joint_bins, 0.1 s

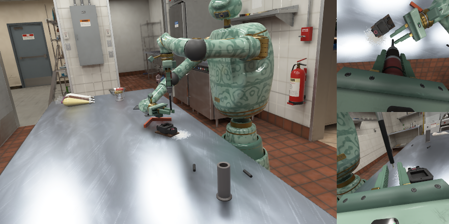R joints 59 22 -78 57 -57 98 -143, 434 -8 95, -48 88 0, 88 48 0, 23. L joints 102 13 -84 100 134 -119 -69, 432 -1 255, 1 0 -100, -29 -96 -1, 34. Torso joints 291. Base. Camera 785 1241 480, -25 -93 -28, -96 28 -8

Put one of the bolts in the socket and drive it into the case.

129 128 127 127 127 128 129 98 129 128 128 128 129 128 128 55 128 128 128 128
